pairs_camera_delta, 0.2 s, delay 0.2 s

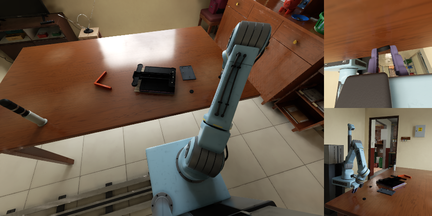R 408 -135 789, 10 82 56, 97 -20 13, 26. Base. Camera 625, 0 -54 -84

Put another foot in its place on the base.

position x=+2 y=+4 z=-1 rotation rx=+28.3 ry=-5.9 rz=+4.1 grip=-25 | base forward=+0 left=+0 turn_left=+0.0
